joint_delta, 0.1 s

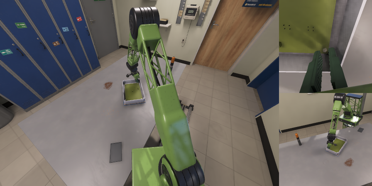R joints -14 46 101 -23 32 98, 874 157 42, 9 -18 -98, 90 43 0, 15. Torso joints 582. Base. Head -4 46. Camera 21 189 745, 69 -5 -72, -7 -100 0

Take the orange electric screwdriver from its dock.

R504474489521533466500
